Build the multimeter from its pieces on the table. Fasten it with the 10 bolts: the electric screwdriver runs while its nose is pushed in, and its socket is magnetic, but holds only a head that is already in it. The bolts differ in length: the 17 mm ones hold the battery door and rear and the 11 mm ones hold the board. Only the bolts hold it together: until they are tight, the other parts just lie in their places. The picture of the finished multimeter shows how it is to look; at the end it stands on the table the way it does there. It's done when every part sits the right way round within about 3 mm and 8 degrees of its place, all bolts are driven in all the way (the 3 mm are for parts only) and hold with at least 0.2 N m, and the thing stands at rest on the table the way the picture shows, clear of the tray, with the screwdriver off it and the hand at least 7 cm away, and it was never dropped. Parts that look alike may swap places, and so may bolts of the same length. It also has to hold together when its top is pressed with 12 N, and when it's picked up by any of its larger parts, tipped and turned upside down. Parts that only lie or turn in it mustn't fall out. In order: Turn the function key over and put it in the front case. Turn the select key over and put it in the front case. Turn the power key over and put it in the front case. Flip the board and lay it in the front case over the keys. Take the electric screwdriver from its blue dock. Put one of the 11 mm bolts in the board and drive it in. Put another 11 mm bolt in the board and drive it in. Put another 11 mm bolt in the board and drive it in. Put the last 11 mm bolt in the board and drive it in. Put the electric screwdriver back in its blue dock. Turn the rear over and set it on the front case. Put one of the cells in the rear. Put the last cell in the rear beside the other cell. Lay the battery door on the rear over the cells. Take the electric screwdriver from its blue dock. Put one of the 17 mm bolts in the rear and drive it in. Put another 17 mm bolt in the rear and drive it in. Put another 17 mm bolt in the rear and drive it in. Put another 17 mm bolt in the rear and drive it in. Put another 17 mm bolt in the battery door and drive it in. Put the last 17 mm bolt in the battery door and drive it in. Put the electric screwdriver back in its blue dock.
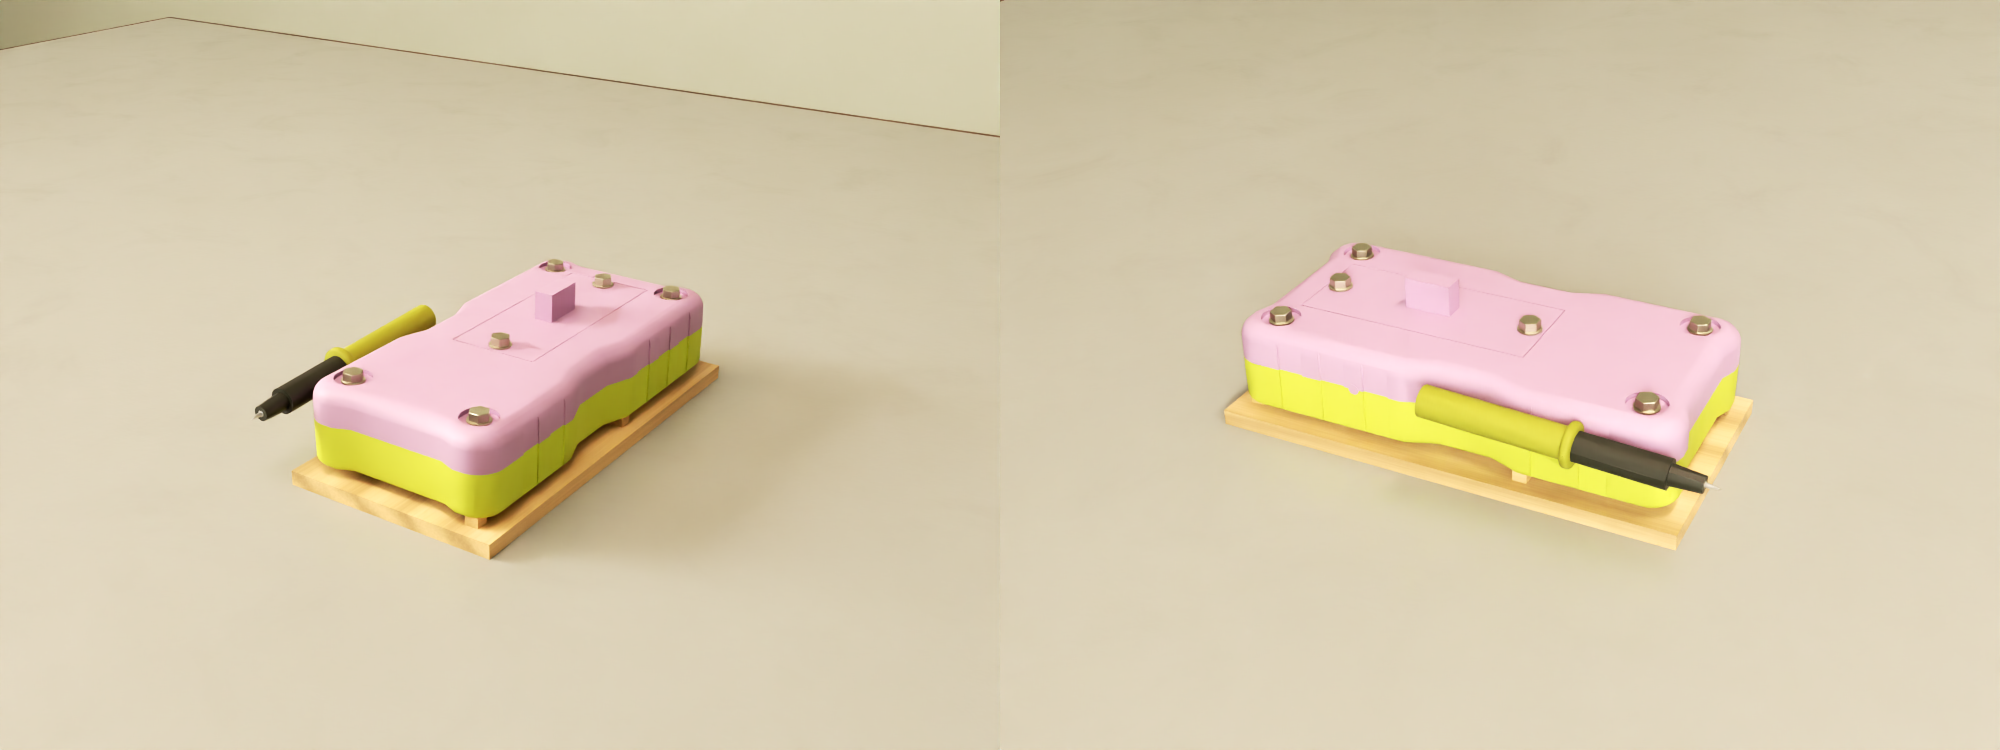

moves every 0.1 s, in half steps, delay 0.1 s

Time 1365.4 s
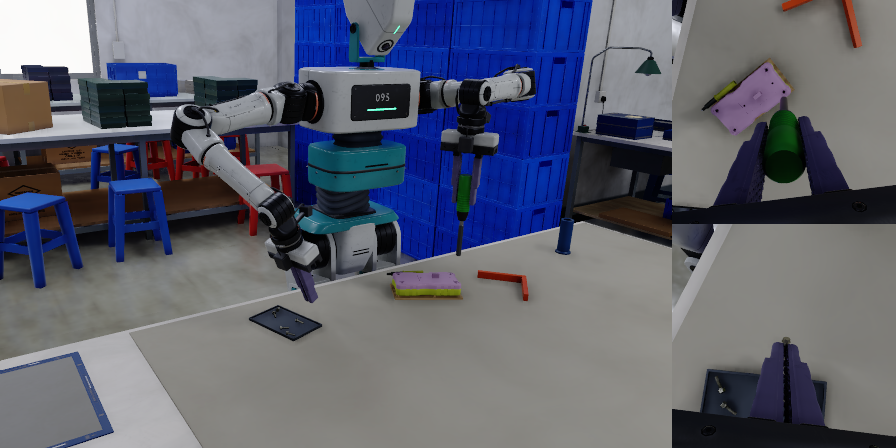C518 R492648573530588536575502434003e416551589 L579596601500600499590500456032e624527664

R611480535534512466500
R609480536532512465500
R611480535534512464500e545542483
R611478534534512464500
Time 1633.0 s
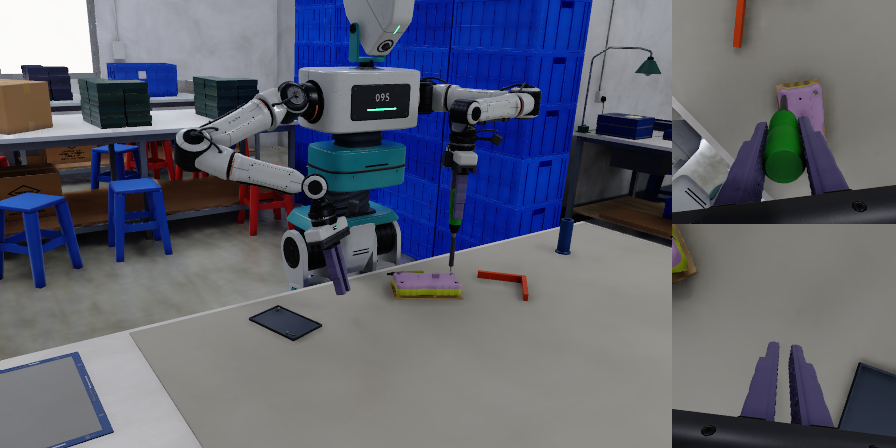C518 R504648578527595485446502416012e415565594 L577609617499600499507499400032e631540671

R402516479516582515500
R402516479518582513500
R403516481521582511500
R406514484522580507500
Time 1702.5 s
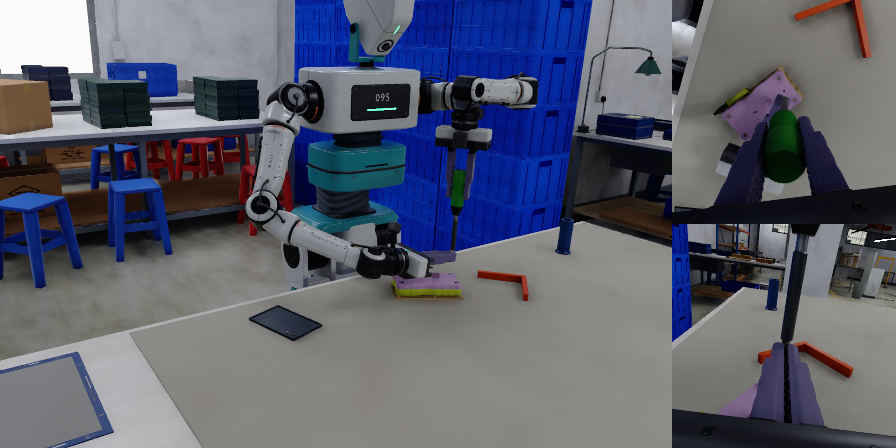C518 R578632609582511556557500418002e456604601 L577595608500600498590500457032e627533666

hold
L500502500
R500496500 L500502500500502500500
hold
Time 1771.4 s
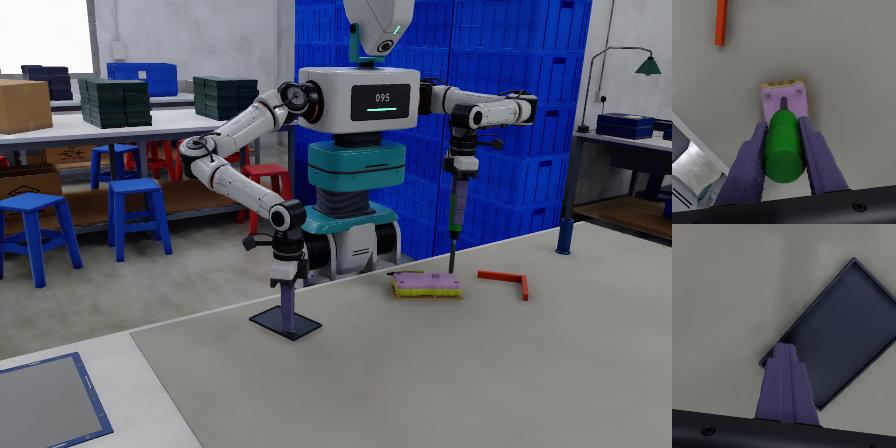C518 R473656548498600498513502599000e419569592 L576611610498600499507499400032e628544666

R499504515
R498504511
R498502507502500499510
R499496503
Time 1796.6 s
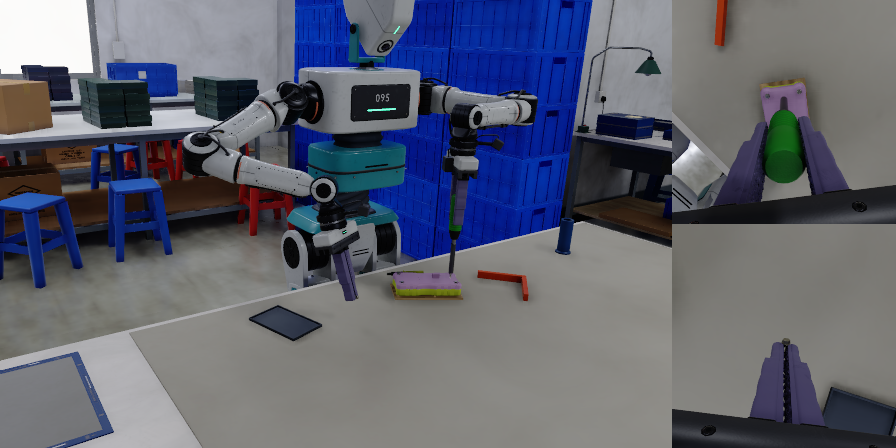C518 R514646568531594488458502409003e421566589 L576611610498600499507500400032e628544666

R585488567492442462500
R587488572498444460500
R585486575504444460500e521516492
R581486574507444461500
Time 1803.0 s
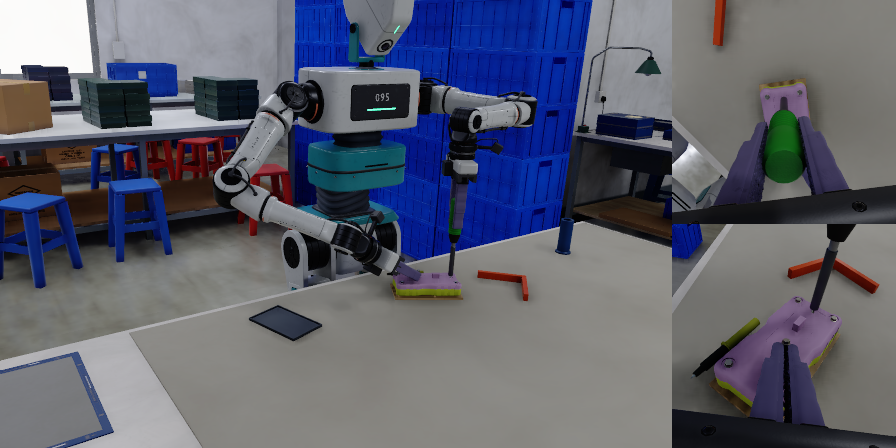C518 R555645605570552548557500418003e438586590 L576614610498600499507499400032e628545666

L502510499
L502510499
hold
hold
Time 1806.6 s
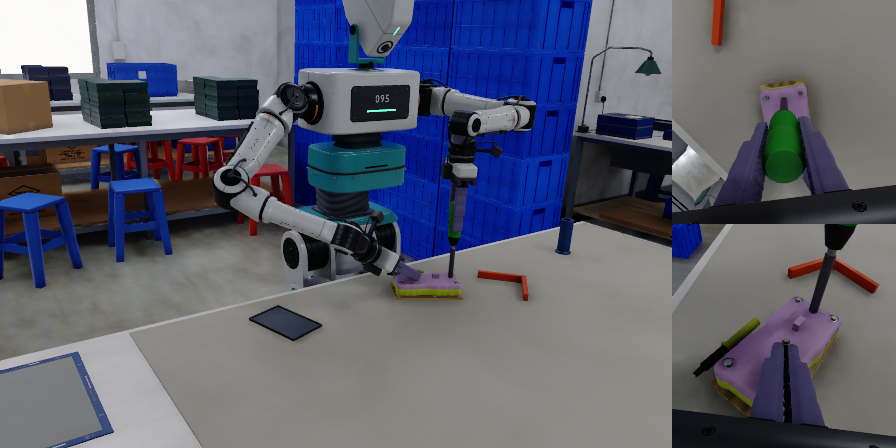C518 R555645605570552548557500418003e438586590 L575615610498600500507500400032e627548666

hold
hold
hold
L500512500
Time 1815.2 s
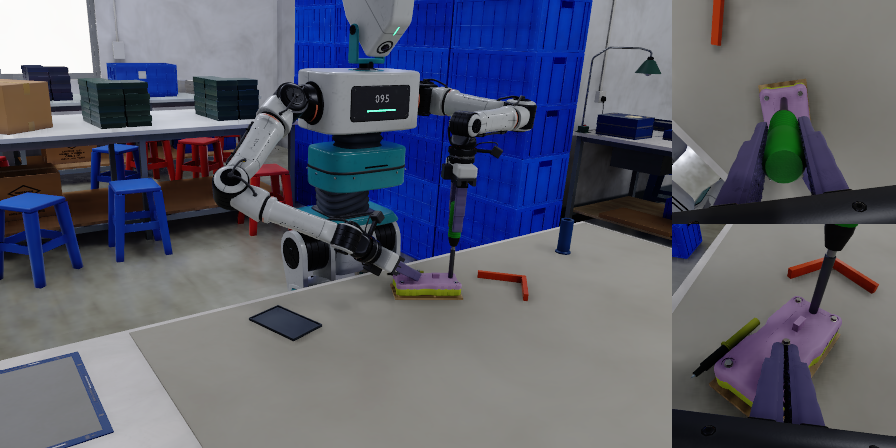C518 R555645605570552548557500418003e438586590 L575616610498600499507500400032e627548666

L502490499
L500484500
L498474501
L483466500
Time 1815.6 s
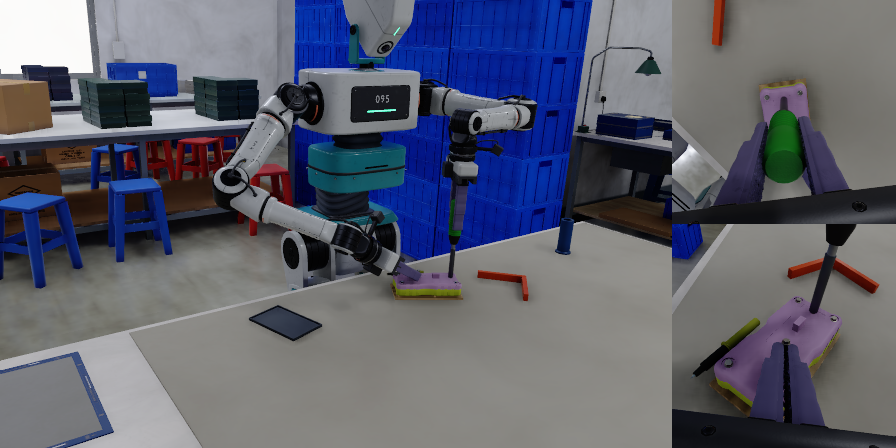C518 R555645605570552549557500418003e437586590 L576614610498600499507500400032e628547666

L463460499
R498504501 L441448496
R497500499 L423440494
R495492498500500500500 L428446495
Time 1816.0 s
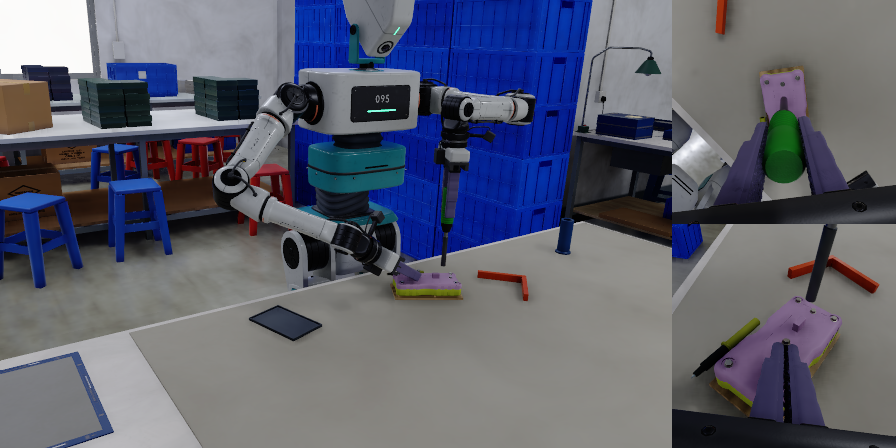C518 R555645605570552549557500418003e437586590 L568605609498600499507499400032e624543662

R492480496501500497500 L445460497
R496476501508500488500 L469476497
R503476509517498477500
R507478514524500466500 L500498500
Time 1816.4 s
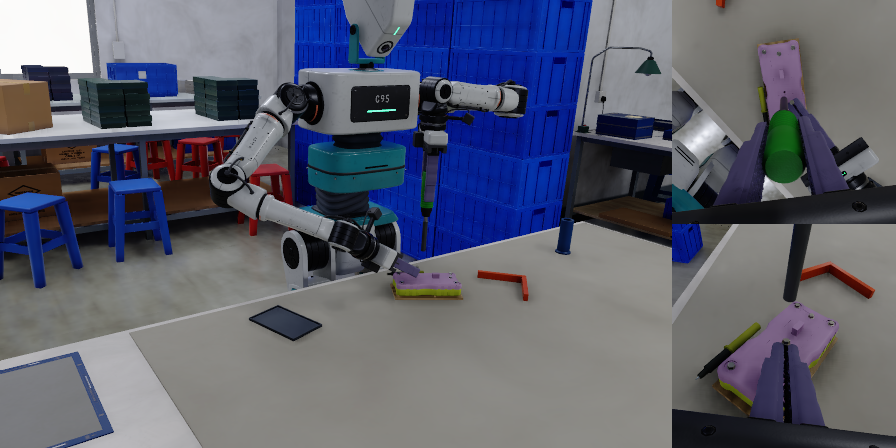C518 R554642605572549550557500418003e435586590 L556596609498600499507500400032e616537655

R508480516527500462500
R507484512524500466500
R505488509517502472500
R504492505509502484500
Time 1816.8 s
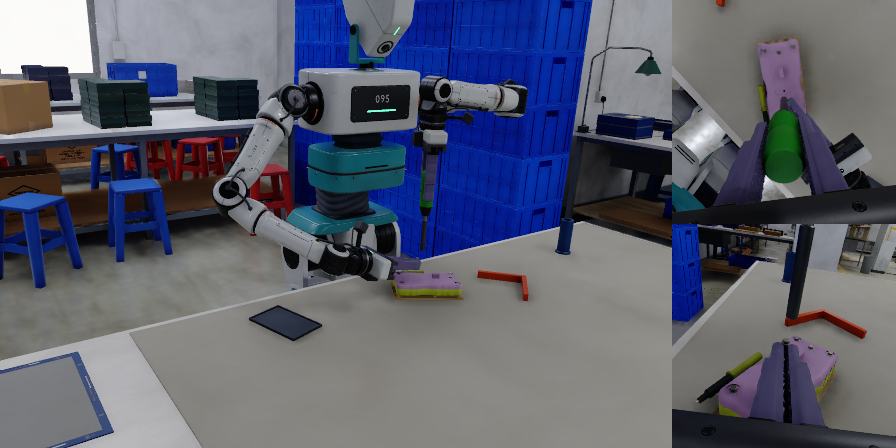C518 R555637607580519556557500418003e437596599 L556595609498600499507499400032e616537655

hold
hold
hold
hold
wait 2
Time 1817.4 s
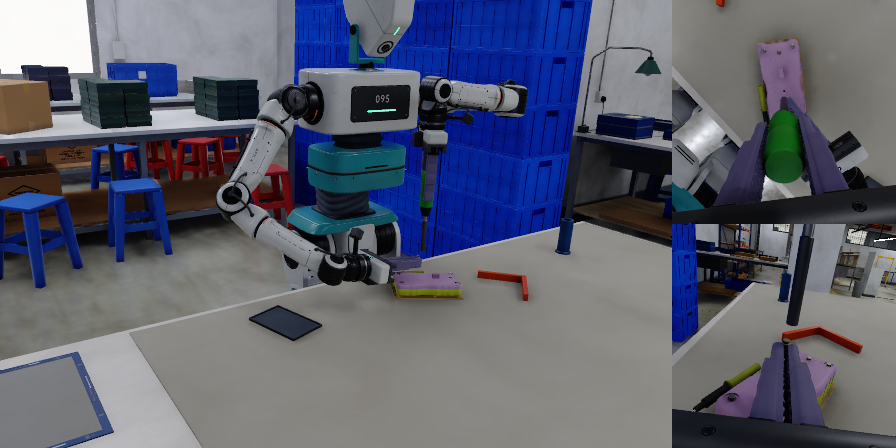C518 R555636608582511556556499417003e438599602 L556596609498600499507500400032e616537655

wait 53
R503496501499500503500
R505492502496500506500
R510490503495498510500
R511486502493500511500
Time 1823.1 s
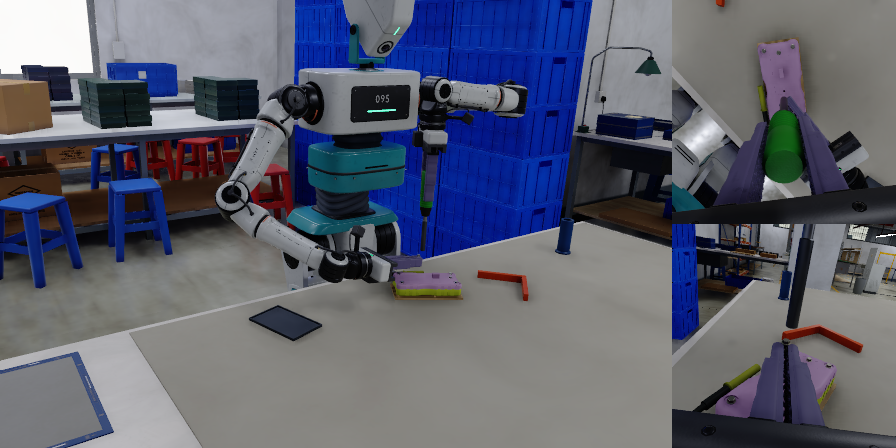C518 R556636608582514556556499417003e437598601 L556596609498600499507500400032e616538655

R510488503495500508500
R504488500497500503500
R500492500
hold
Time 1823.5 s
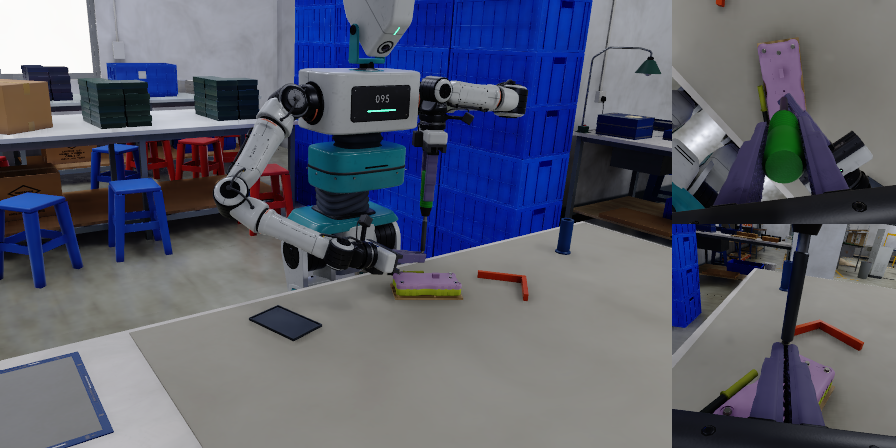C518 R558633608580521556557500418003e437595598 L556596609498600499507500400032e616538655

R499496498501500497500
R497496499504500494500
R501498502507500491500
R501498504508500488500
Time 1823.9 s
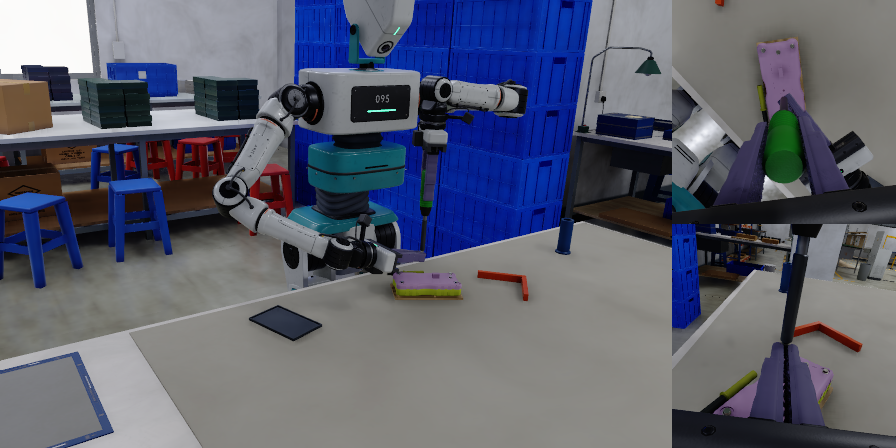C518 R558632608581519556557500418003e436595598 L555595608498600499507499400032e617537655

R503496501507500489500 L502500499499490498500
R503496501 L502500499499478498500
L500500500500462500500
L500502500500450500500
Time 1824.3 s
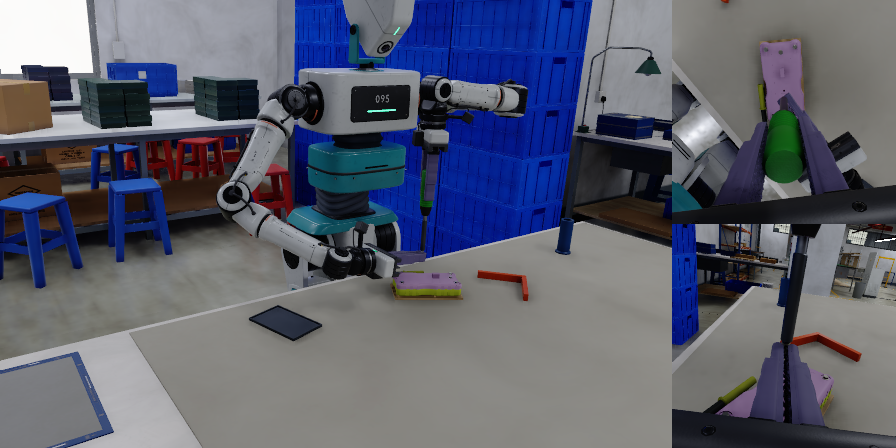C518 R558632608582511556557500418003e438598601 L556595608498600499515500401032e617537655

L499502498500444500500
L499502498499442498500
L500500500499440498500
L500500500498440501500
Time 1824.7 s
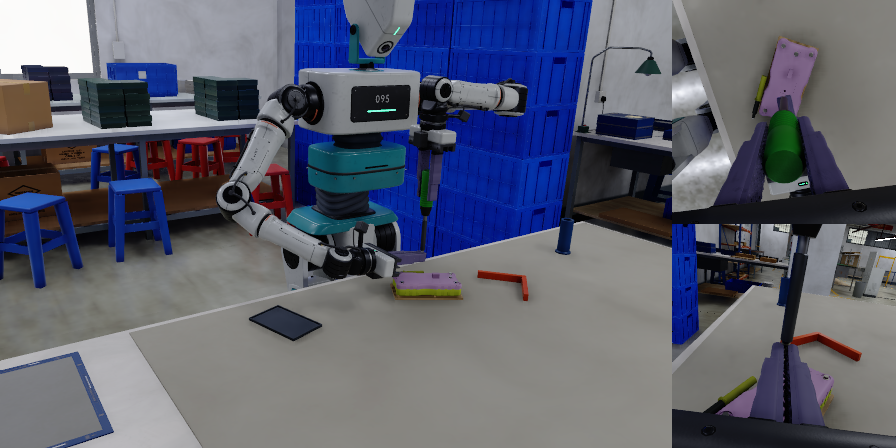C518 R558632608582511556557500418003e438598601 L556595608499600499553500415032e616537655

L500502500498442501500
L500502500500442500500
L500500500499450498500
R500498500 L498498501499462498500
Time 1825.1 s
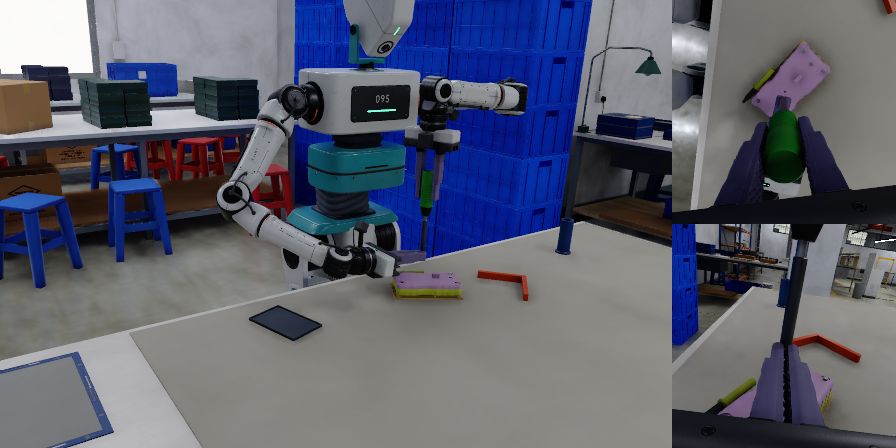C518 R558632609582511556557500418003e438598601 L557596607499600499585500447032e617536655

L500498500498484501500
R500498500 L499498498498506501500
L499500498500516500500
R499496503 L499500498500516500500
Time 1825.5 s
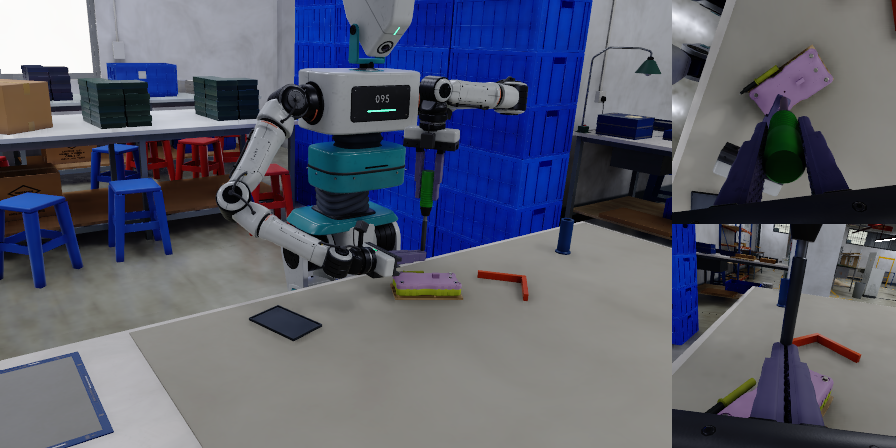C518 R558632608582511556557500418002e438598600 L557595607500600498591500459032e616536655

L500500500
hold
hold
R500498500
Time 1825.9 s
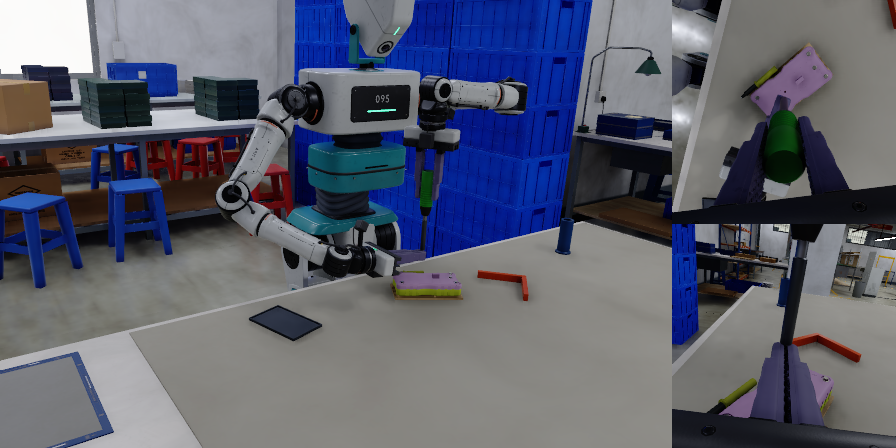C518 R558632609582511556557500418002e438598600 L557595607499600499588500453032e616536655

hold
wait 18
R500498500501500497515
R500498500501500497512
R500498500500500500500
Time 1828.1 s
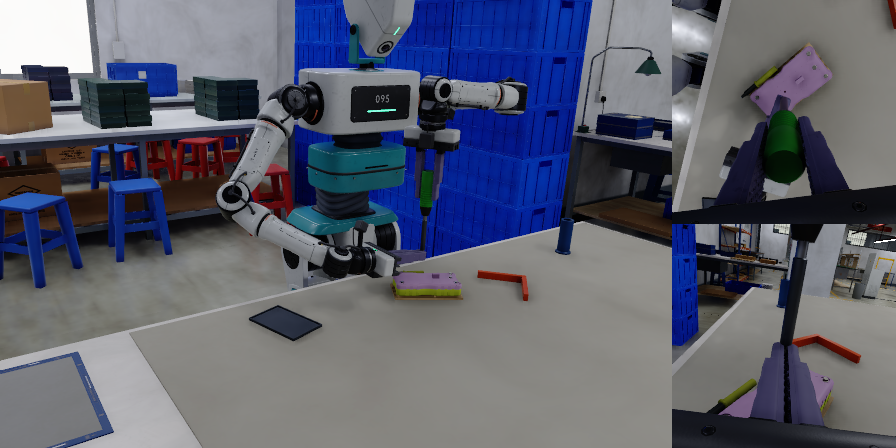C518 R558632609582510556557500418002e438598601 L557595607499600499588500453032e616536655

hold
hold
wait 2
R500502500
hold
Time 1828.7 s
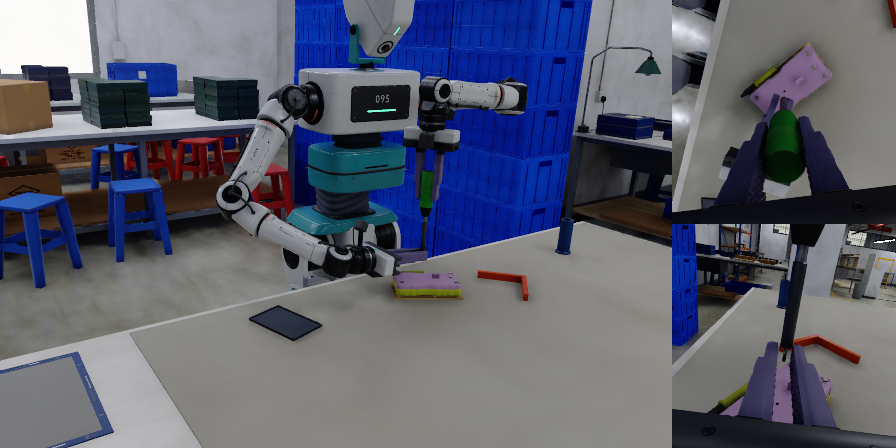C518 R558631608582510556557500418014e438598601 L557596607499600498588500453032e616536655

hold
hold
hold
hold
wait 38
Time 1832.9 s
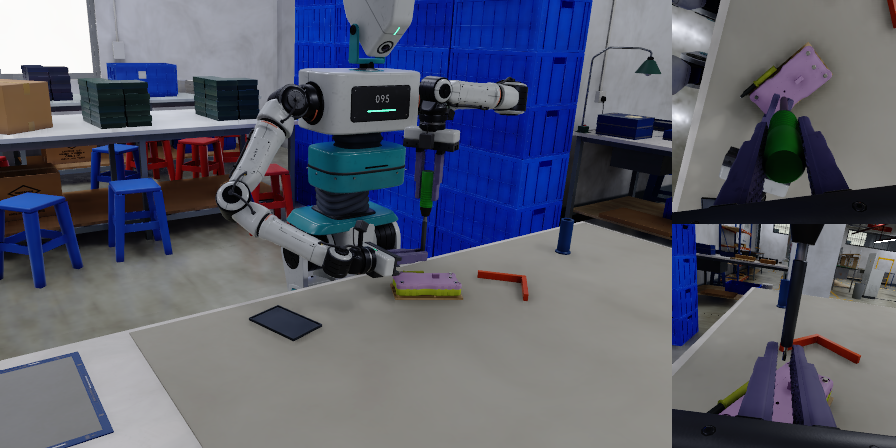C518 R558631608582511556557500418014e438598601 L557596607500600498588500453032e616536655

hold
hold
hold
hold
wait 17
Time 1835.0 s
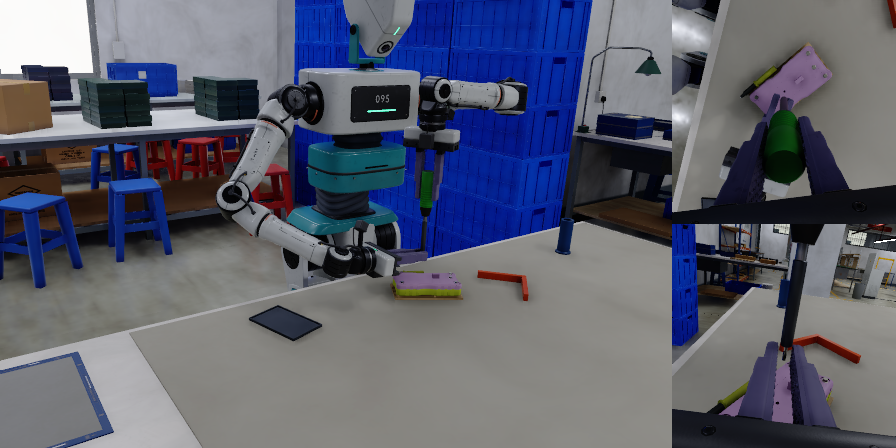C518 R558631608582511556557500418014e438598601 L557596607500600498588500453032e616536655

hold
hold
hold
hold
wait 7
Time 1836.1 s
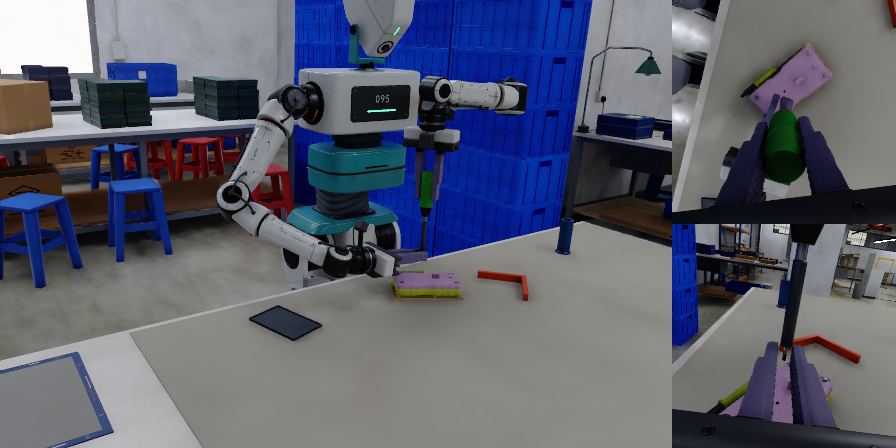C518 R558631608582511556557500418014e438598601 L557596607500600498588500453032e616536655

hold
hold
hold
hold
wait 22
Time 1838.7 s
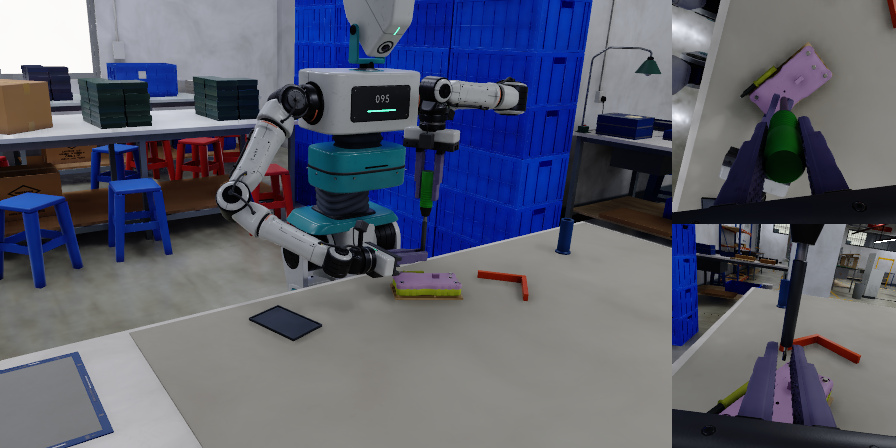C518 R558631608582511556557500418014e438598601 L557596607500600498588500453032e616536655

hold
hold
hold
hold
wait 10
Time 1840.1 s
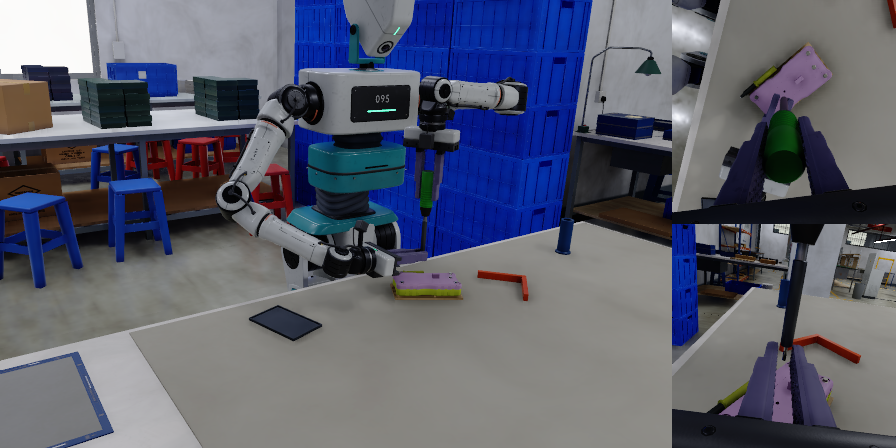C518 R558631608582511556557500418014e438598601 L557596607500600498588500453032e616536655

hold
hold
hold
hold
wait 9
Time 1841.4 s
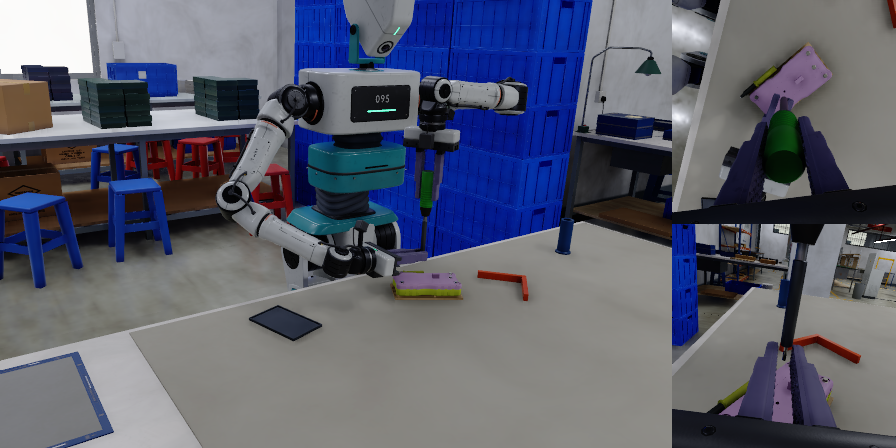C518 R558631608582511556557500418014e438598601 L557596607500600498588500453032e616536655

hold
hold
hold
hold
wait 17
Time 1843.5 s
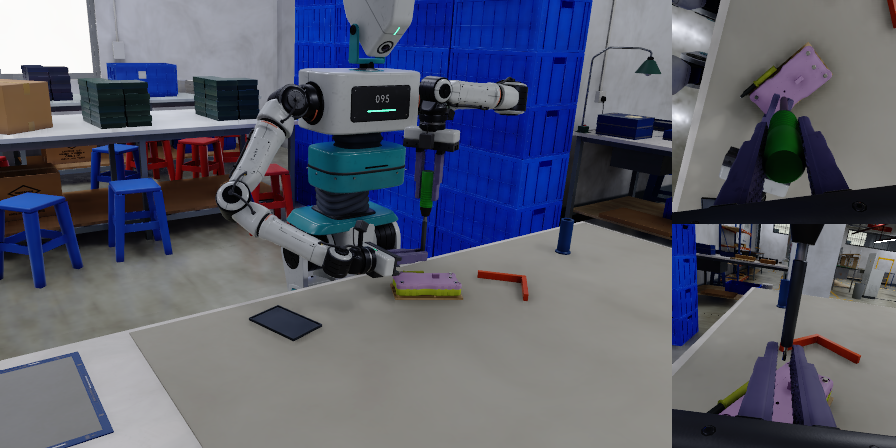C518 R558631608582511556557500418014e438598601 L557596607500600498588500453032e616536655

hold
hold
hold
hold
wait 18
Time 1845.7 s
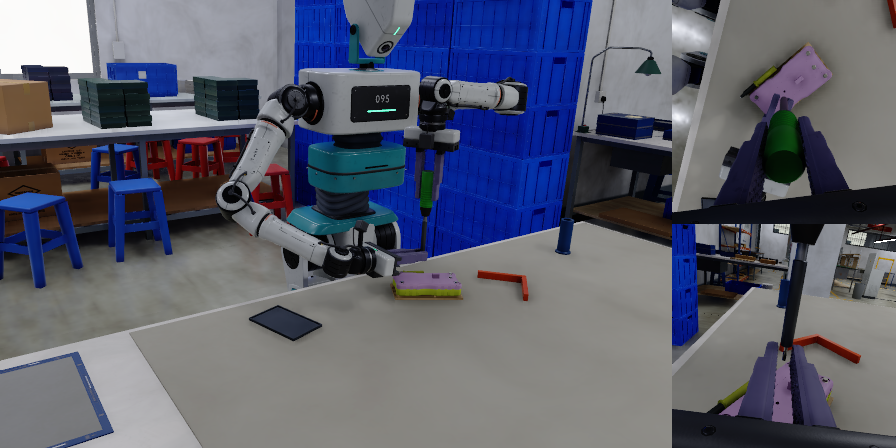C518 R558631608582511556557500418014e438598601 L557596607500600498588500453032e616536655

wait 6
R497500499
R489500493
R477500485e490486497
R463498475 L500500500
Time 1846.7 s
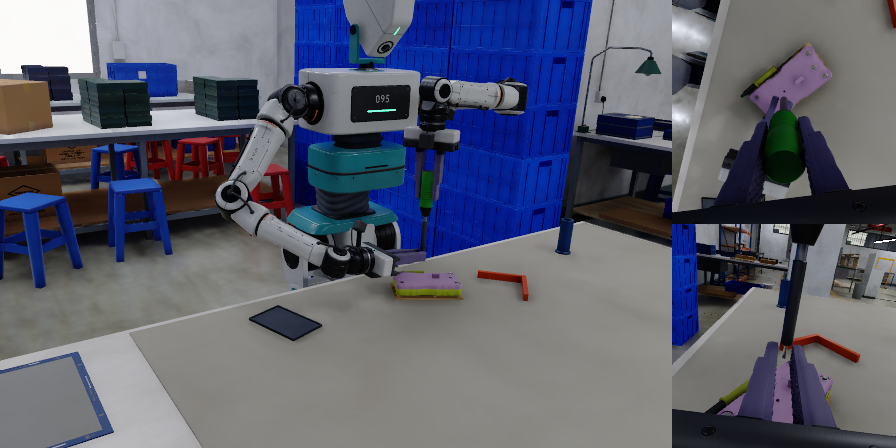C518 R556631607582510556557500418014e437598601 L557596607499600498588500453032e616536655

R451492467 L500510500
R440484460 L500526500
R437478457 L500536500
R449480466 L500544500
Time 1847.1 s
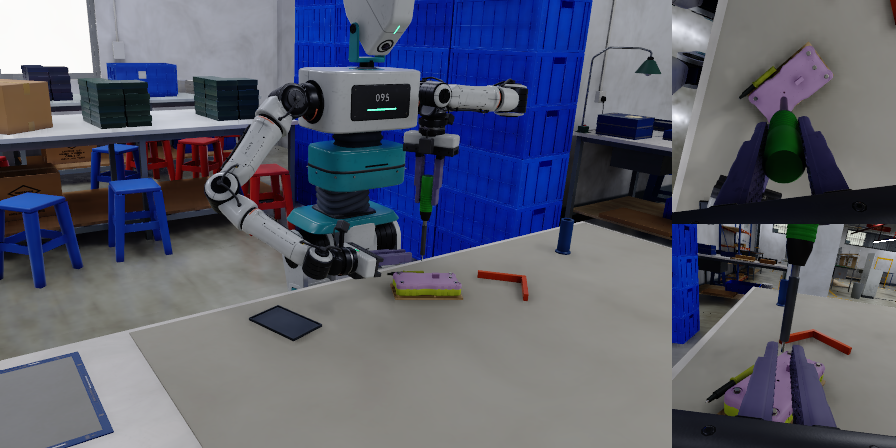C518 R545629600582511556556500417014e431593600 L557600607500600498588500453032e617537655

R466484476 L502542499
R485492488 L502534499
R497498497 L500522500
hold
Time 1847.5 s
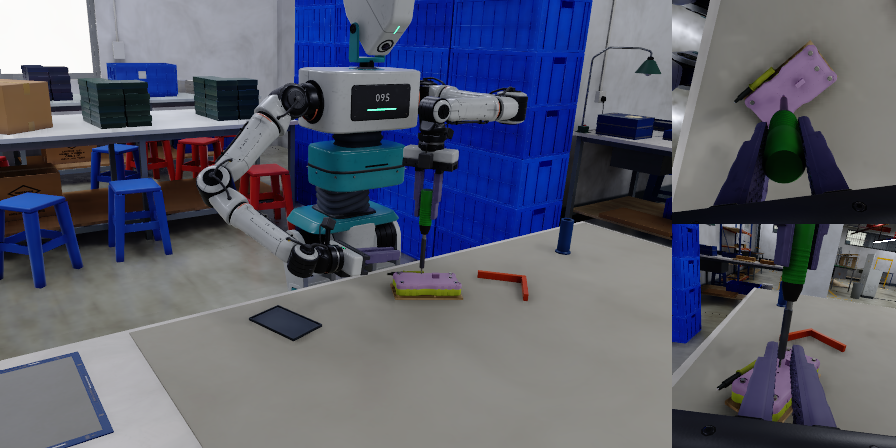C518 R539626595582511556557500418014e427588599 L557608607500600498588500453032e617542655

L500500500
hold
hold
hold
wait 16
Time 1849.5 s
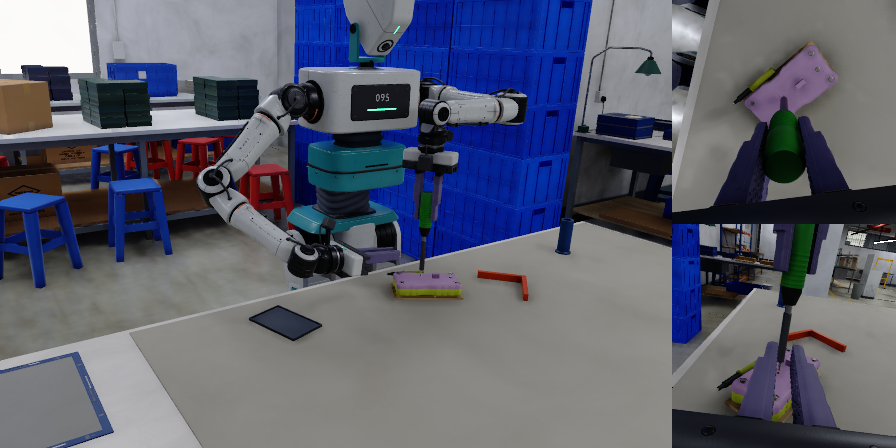C518 R539626595582510556557500418014e427589599 L557609607500600498588500453032e617542655

hold
hold
hold
hold
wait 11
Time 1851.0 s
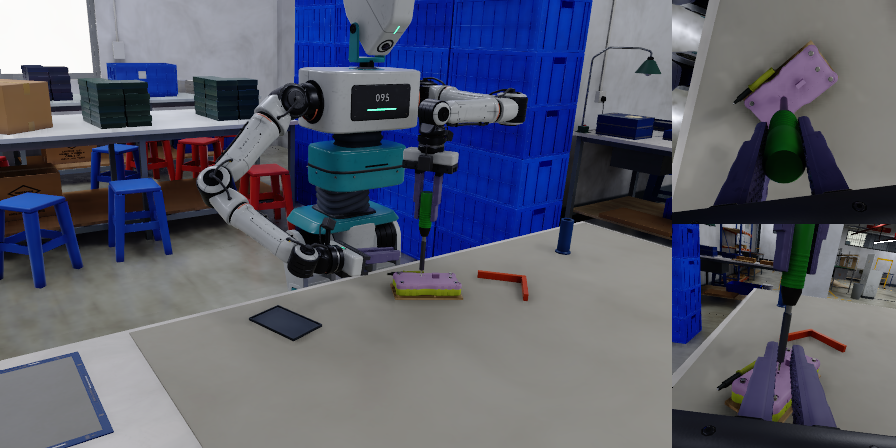C518 R539626595582510556557500418014e427589599 L557609607500600498588500453032e617542655

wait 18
L500500500
hold
L501502502
L499504503
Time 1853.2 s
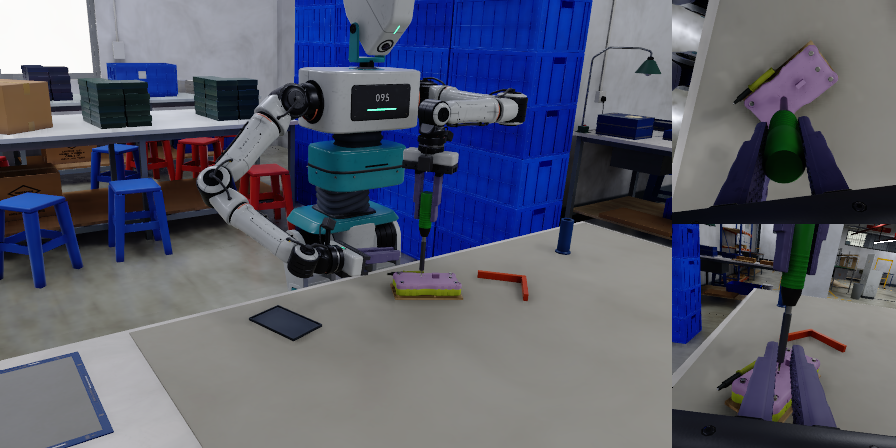C518 R539626595582510556557500418014e427589599 L557609607500600498588500453032e617542655

L498504501
L500502500
L500502500
L500502500
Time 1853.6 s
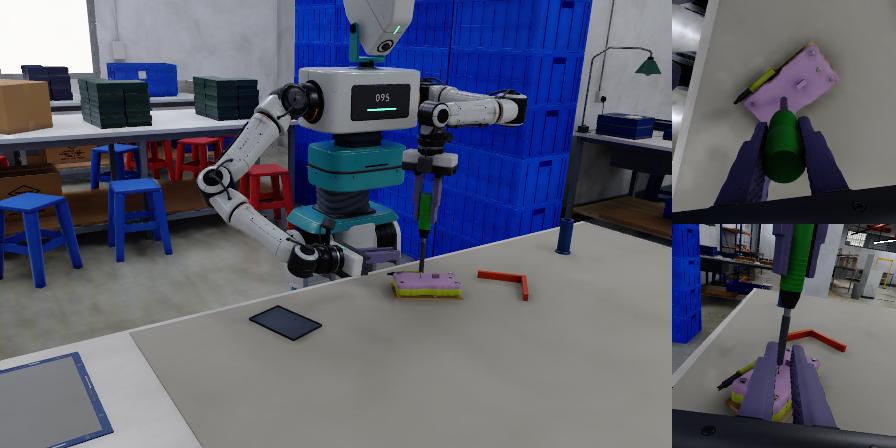C518 R539626595582510556557500418014e427589599 L557610607500600498588500453032e617543655

L500502500
hold
L500500500
hold
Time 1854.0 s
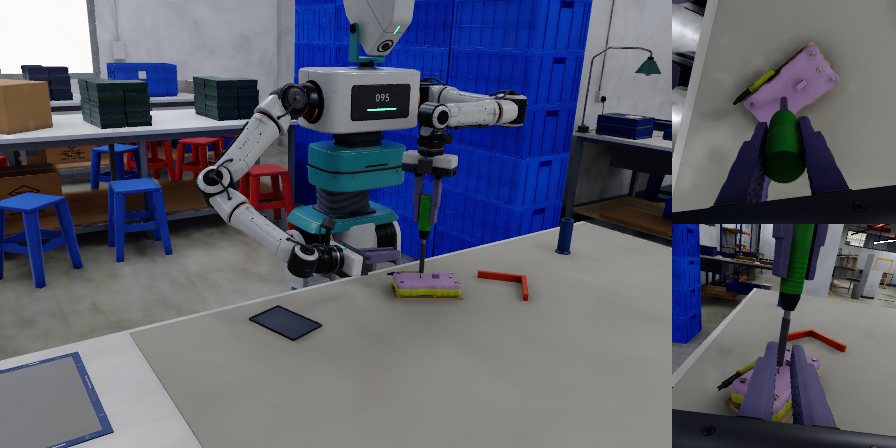C518 R539626595582510556557500418014e427589599 L557611607500600498588500453032e617543655

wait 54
R500500500500500500495
R513502500499496503500
R532504501494490507495
R557508504490484512500
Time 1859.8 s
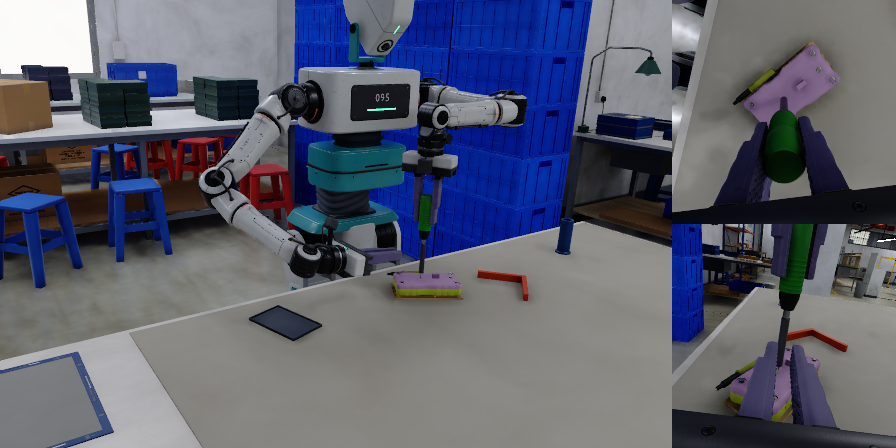C518 R541627595581512558558500419011e428589599 L557611607500600498588500453032e617543655

R577512506487480518500
R587514504484476519500
R589514503482476520500
R582522514480482520500
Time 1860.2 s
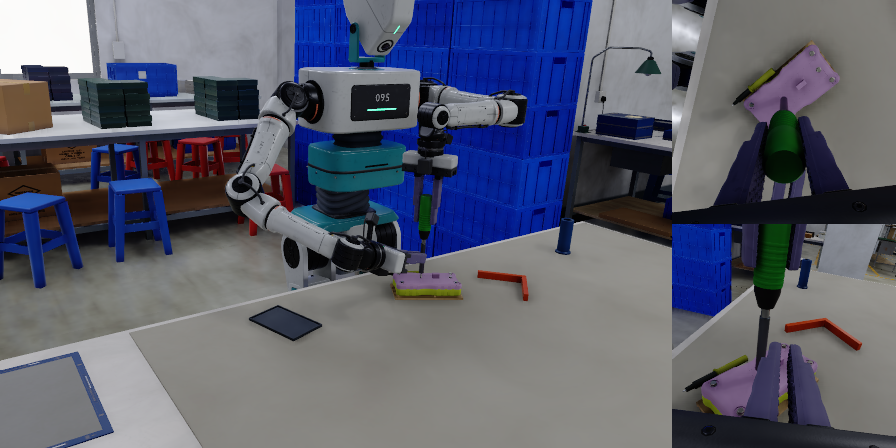C518 R558629597567527569571500430009e446590590 L557611607500600498588500453032e617543655

R571534529476488522503
R556542535475496520503
R540544532480500516496
R521542522487502511500
